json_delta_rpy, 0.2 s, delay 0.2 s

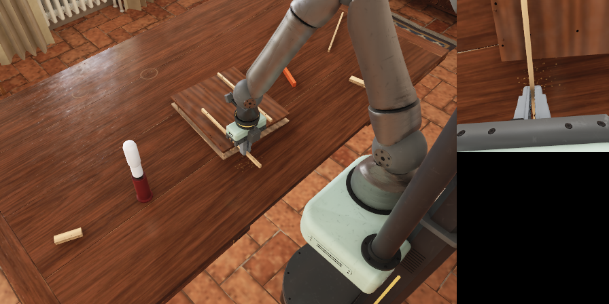R 398 134 65, 0 0 -100, -8 -100 0, 6. Base. Camera -122 673 963, 47 -43 -77, -67 -74 0

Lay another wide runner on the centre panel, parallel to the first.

{"arm": {"position": {"x": 1.1, "y": -0.3, "z": 0.0}, "grip": 0.00}}
